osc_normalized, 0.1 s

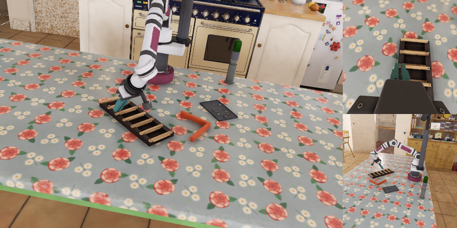R 426 -68 50, -34 -43 -83, -77 64 -2, 6. Camera 1395 191 644, -86 -6 -51, -13 98 12

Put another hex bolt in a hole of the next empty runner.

[0.005, 0.004, -0.006, 0.000, 0.000, 0.000, 0.87]
